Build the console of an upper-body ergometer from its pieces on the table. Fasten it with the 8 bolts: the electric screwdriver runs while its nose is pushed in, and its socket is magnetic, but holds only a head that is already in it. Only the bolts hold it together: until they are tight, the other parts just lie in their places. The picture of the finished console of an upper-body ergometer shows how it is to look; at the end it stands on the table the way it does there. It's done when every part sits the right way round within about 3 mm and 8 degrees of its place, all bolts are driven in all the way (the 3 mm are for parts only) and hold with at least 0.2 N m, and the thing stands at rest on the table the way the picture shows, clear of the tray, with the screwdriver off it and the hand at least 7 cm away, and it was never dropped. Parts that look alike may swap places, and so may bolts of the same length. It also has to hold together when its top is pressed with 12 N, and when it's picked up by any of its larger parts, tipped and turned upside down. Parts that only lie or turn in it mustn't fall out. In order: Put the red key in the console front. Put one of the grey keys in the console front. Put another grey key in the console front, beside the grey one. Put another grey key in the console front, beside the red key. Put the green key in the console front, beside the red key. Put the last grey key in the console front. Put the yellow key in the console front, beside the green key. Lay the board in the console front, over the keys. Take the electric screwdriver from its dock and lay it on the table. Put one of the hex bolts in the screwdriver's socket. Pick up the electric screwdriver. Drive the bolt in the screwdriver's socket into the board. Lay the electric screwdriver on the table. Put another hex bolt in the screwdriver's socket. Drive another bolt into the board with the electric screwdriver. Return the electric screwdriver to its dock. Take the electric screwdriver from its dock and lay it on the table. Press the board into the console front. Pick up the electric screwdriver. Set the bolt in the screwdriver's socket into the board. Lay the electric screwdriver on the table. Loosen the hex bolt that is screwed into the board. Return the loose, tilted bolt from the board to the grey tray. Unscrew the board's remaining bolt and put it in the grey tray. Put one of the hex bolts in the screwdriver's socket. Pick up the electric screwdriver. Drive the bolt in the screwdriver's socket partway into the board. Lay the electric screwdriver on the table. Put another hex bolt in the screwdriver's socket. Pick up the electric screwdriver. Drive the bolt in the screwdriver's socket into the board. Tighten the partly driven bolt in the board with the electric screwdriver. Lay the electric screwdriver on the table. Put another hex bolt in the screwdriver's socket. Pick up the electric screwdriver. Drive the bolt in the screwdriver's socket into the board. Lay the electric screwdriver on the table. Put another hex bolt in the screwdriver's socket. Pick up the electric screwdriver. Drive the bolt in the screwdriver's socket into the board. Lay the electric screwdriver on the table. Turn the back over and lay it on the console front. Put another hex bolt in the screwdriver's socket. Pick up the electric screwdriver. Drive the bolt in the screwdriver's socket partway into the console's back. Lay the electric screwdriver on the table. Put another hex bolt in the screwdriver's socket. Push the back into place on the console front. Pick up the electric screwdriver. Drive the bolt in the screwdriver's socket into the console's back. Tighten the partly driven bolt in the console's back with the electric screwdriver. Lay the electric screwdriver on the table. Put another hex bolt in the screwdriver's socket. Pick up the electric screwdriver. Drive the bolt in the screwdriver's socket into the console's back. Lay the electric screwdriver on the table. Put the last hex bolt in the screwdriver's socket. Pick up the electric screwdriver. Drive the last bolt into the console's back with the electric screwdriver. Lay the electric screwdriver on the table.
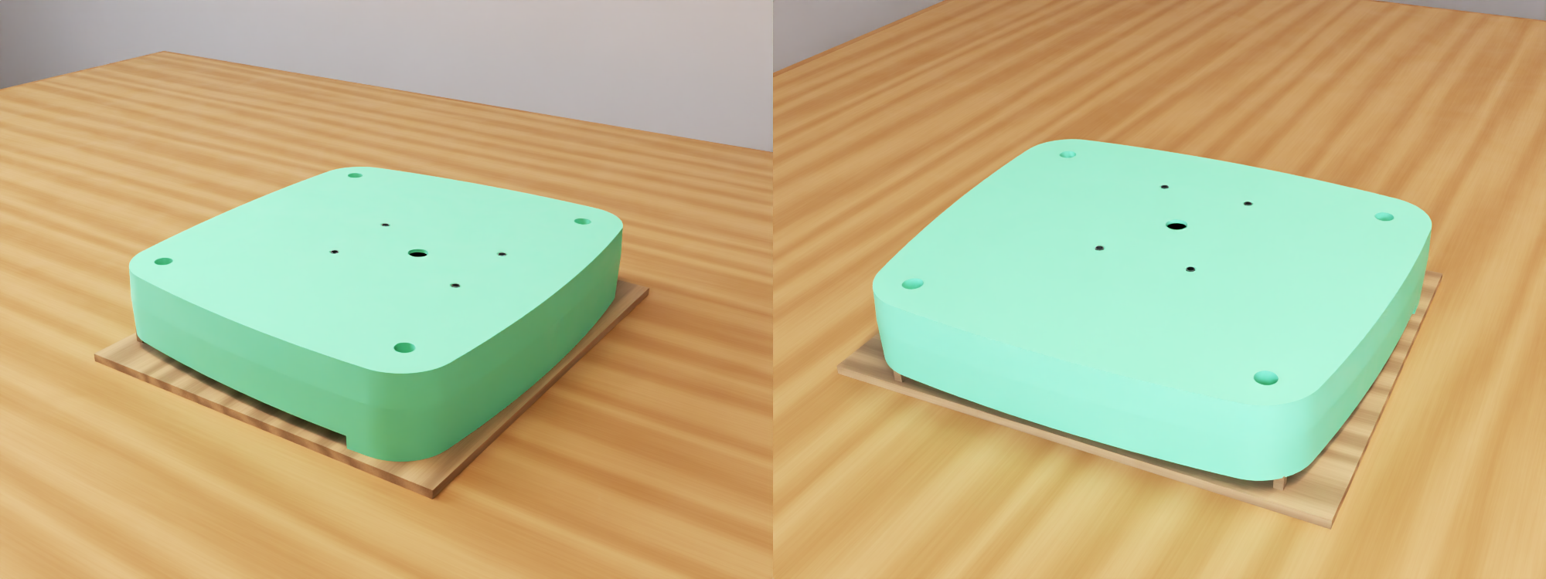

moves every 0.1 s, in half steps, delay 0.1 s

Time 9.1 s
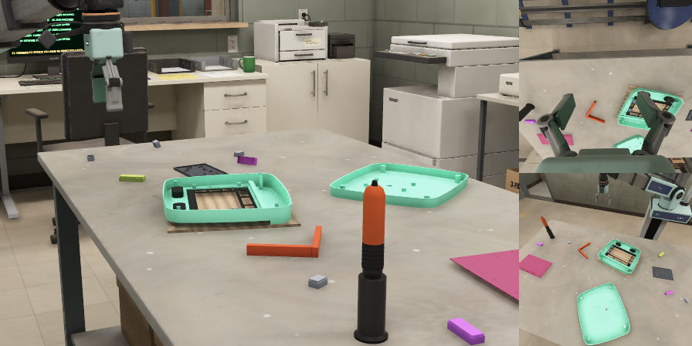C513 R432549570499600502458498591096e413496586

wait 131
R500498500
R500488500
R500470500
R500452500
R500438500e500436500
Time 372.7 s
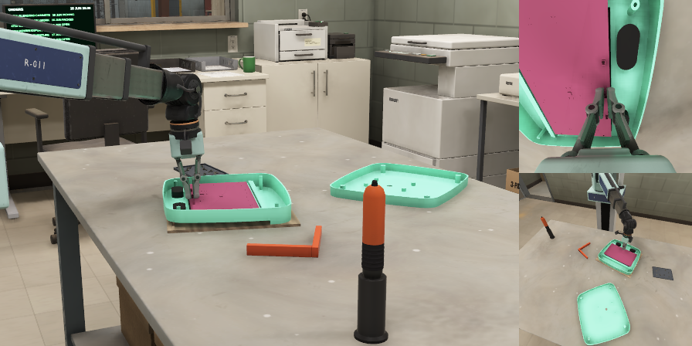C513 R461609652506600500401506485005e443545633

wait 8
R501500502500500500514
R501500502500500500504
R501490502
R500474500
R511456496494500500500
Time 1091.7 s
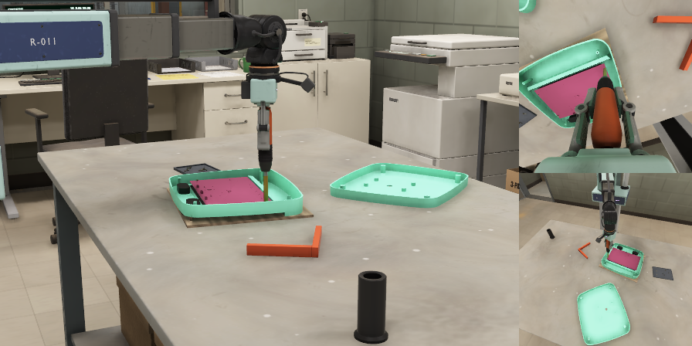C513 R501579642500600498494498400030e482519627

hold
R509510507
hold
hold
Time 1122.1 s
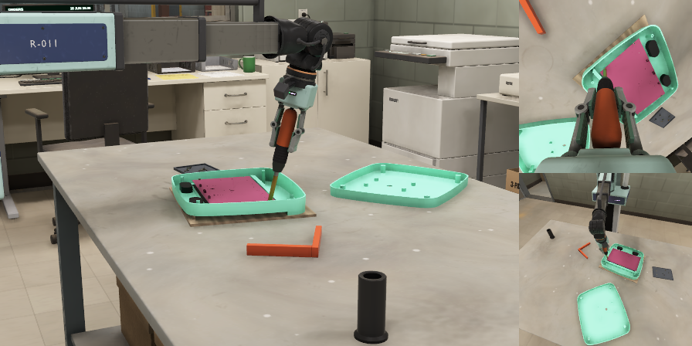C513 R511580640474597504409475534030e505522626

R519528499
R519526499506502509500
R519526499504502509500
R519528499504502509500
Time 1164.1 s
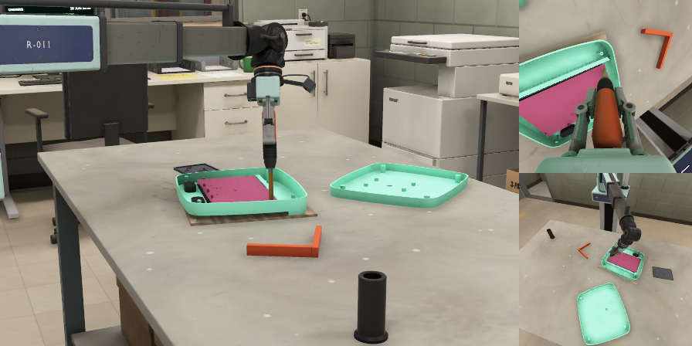C513 R504581657502592460498460408030e486526662

hold
hold
hold
hold
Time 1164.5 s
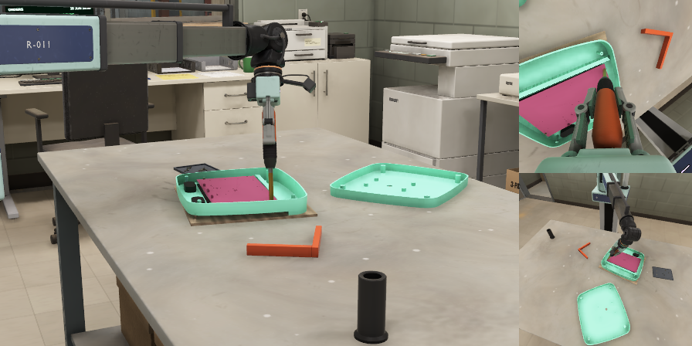C513 R504581657502592460498460408030e486526662

hold
hold
hold
hold
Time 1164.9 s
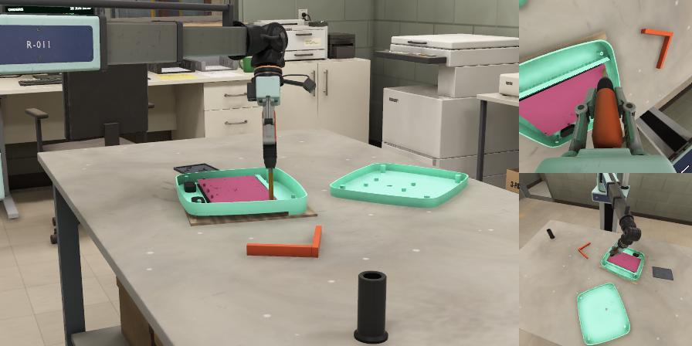C513 R504581657501592460498460408030e486526662

hold
hold
hold
hold
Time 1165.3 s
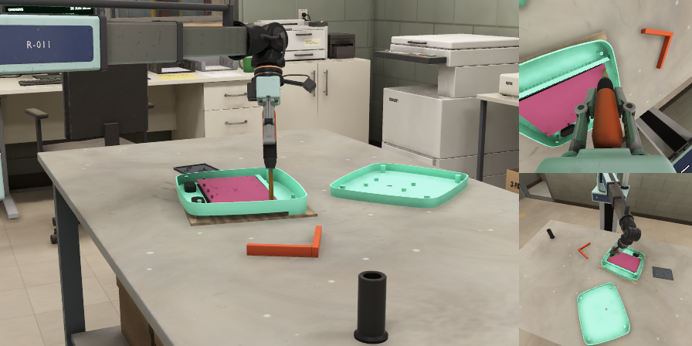C513 R504581657501592460498460408030e487526662

hold
hold
hold
hold
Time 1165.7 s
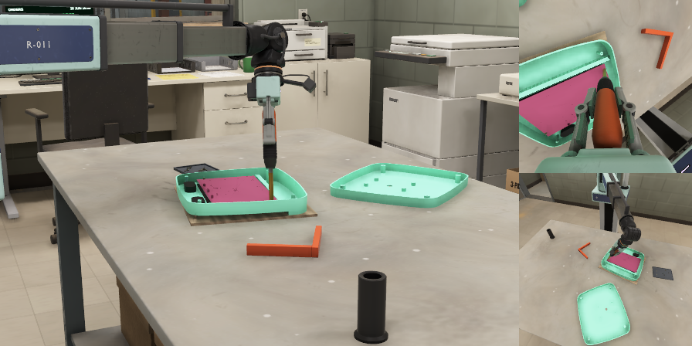C513 R504581657501592460498460408030e487526662

hold
hold
R503524514493494503500
R501522513493488503500
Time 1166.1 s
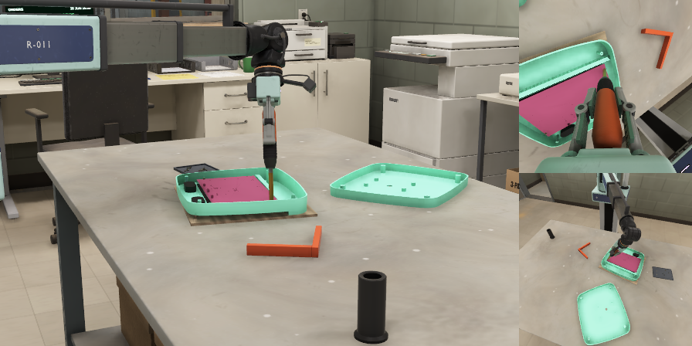C513 R504581657501592460498460408030e487526662

R500522511494482502500
R498524511497478503500
R497524510499474503500
R497524510501472502500
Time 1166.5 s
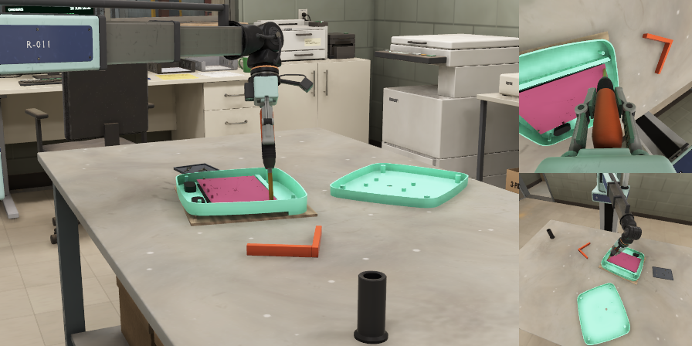C513 R503581656505592461508461408030e484525661

R499522509504474500500
R500520500513478501500
R502520499515484500500
R503524501
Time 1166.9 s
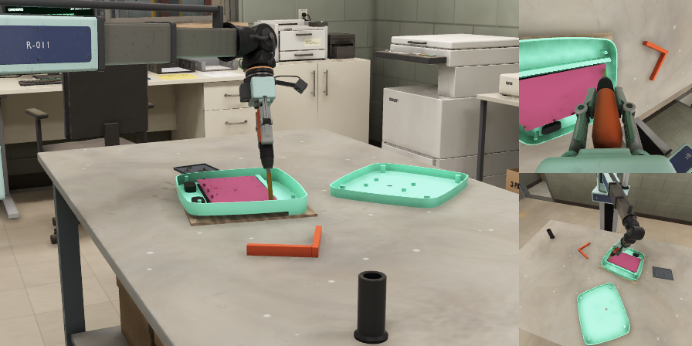C513 R501581657509590458521457412030e481526663

hold
hold
hold
hold
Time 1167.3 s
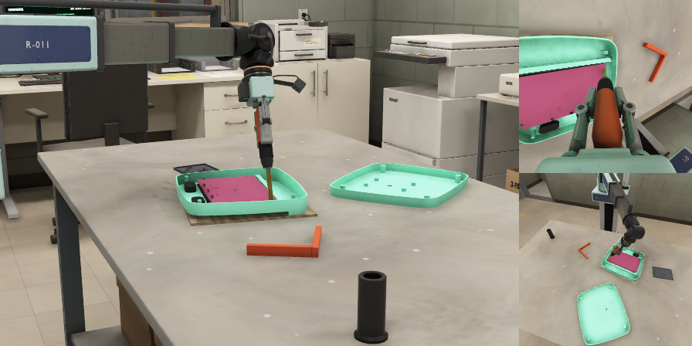C513 R501581657510591459523458412030e480526663

hold
hold
R506526500
hold
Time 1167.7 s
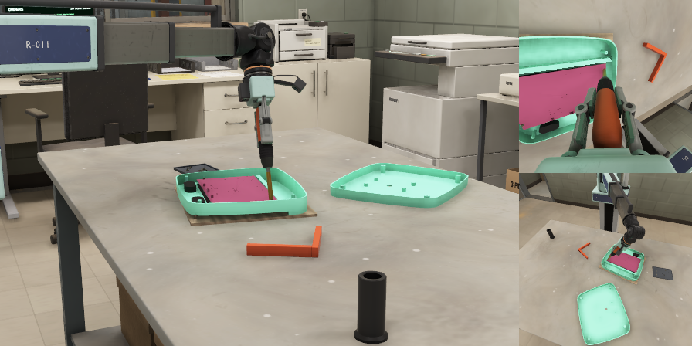C513 R501581658510590459523457412030e480526663

hold
hold
hold
hold
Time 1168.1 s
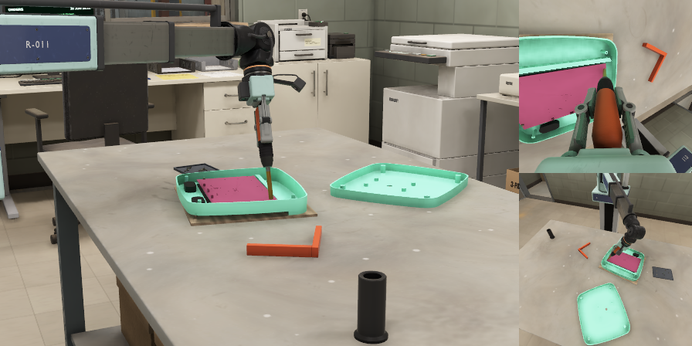C513 R501581658510590458523457413030e480526663

hold
hold
hold
hold
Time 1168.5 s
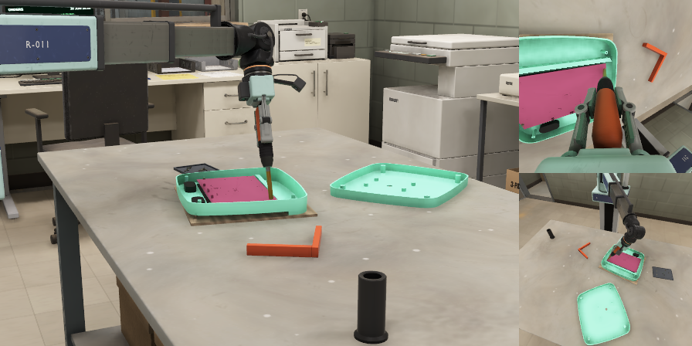C513 R501581658510590458523457412030e480525663

hold
hold
hold
hold
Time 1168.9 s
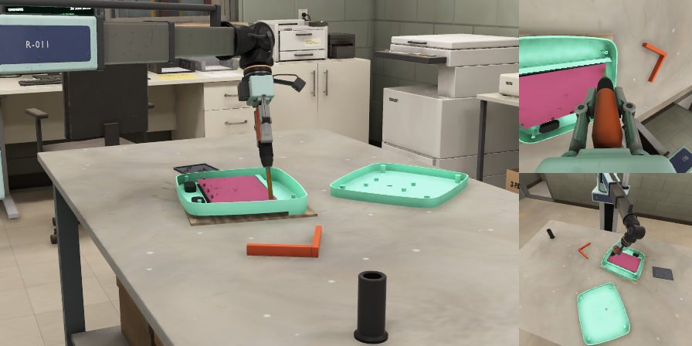C513 R501581658510590458523457412030e480525663

hold
hold
hold
hold
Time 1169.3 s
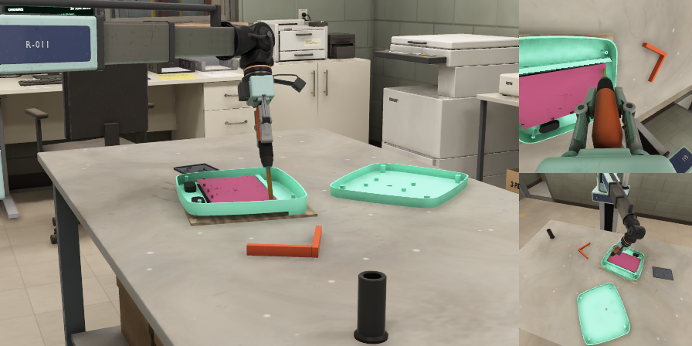C513 R501581658510590458523457413030e480526663

hold
hold
hold
hold
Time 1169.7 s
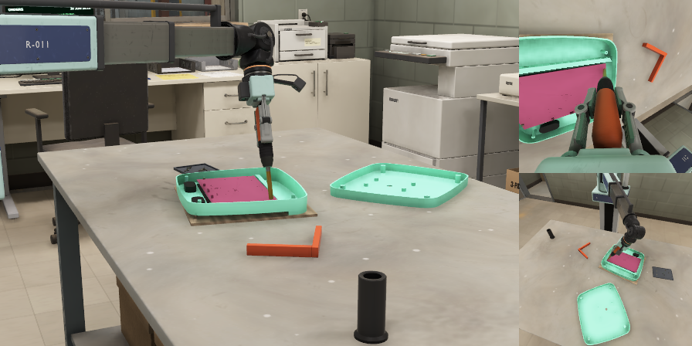C513 R501581658510590458523457412030e480525663

hold
hold
hold
hold
